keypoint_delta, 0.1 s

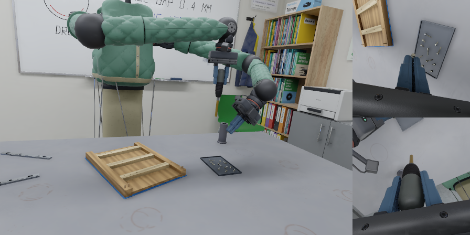R 188 50 920, 0 100 0, -100 0 -7, 31. L 227 224 805, -62 76 -22, 73 65 20, 2. Camera 362, 2 23 97, 100 -7 0

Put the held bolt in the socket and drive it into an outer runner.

R474499456469499498531499502 L481520494472476496487480487
